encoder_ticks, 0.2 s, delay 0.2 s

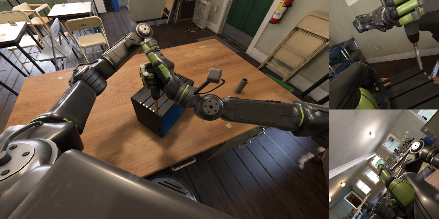R joints 82 19 -94 119 137 22 28, 311 203 401, -48 87 10, 87 46 17, 0, tips 64 95 80, 22 34 63, 6 32 58, -11 29 54, -28 42 70. L joints 70 33 -54 62 120 -108 -66, 471 174 233, -36 -17 -92, 26 93 -27, 3, tips 18 -34 106, 18 -60 108, 6 -44 74, -10 -40 66, -21 -39 60. Torso joints 408. Base. Camera 93 27 607, 56 20 -81, 35 -94 0
2986,2266,982,3403,3604,2304,2365,0,64,95,80,22,34,63,6,32,58,-11,29,54,-28,42,70,2849,2425,1435,2748,3416,823,1298,3,18,-34,106,18,-60,108,6,-44,74,-10,-40,66,-21,-39,60,408,0,0,2048

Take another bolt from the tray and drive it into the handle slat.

2976,2267,980,3403,3598,2304,2365,0,64,95,80,22,36,62,5,35,56,-12,32,50,-28,42,69,2820,2480,1453,2826,3424,863,1343,2,18,-34,106,18,-60,108,6,-43,74,-10,-41,66,-21,-39,60,407,0,0,2048
